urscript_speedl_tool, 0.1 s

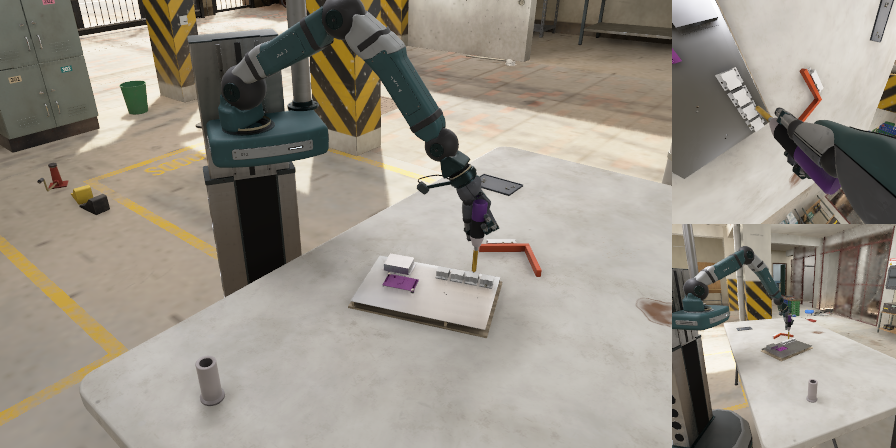R 326 652 1115, 30 53 -79, 52 61 60, 0, tips 71 93 78, 22 51 86, 5 42 73. Base. Camera 815, -2 48 88, 100 4 0

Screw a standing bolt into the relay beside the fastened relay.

speedl(in_tool([0.004, -0.007, 0.015, 0.08, -0.03, 0.00]), a=5)
rq_move(255)
set_thumb([0.000, 0.000, 0.000])
set_index([0.000, 0.000, 0.000])
set_middle([0.000, 0.000, 0.000])
set_base([0.000, 0.000, 0.00])
